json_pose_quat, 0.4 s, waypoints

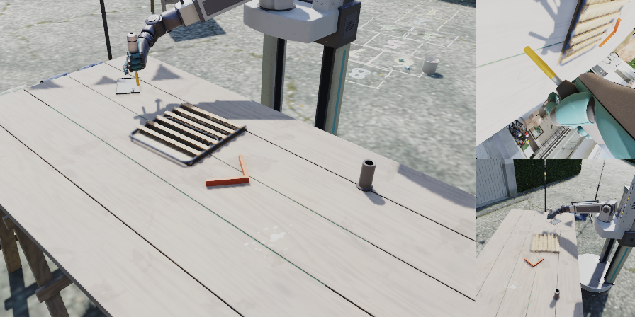R 687 -212 160, 94 -28 -18, 18 88 -44, 0, tips 36 65 102, 19 31 74, 6 29 74, -8 26 69, -21 27 70. Base. Camera 1573 1208 853, -61 -56 -56, -68 73 1
{"arm": {"position": [0.687, -0.212, 0.160], "rotation": [0.595, -0.068, 0.765, -0.237], "gripper": 0.000, "thumb": [0.036, 0.065, 0.102], "index": [0.019, 0.031, 0.074], "middle": [0.006, 0.029, 0.074], "ring": [-0.008, 0.026, 0.069], "little": [-0.021, 0.027, 0.070]}, "base": [0.000, 0.000, 0.000]}

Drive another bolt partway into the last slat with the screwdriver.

{"arm": {"position": [0.649, -0.287, 0.139], "rotation": [0.579, 0.070, 0.752, -0.307], "thumb": [0.034, 0.070, 0.099], "index": [0.019, 0.030, 0.066], "middle": [0.005, 0.029, 0.072], "ring": [-0.009, 0.029, 0.053], "little": [-0.017, 0.028, 0.052]}}
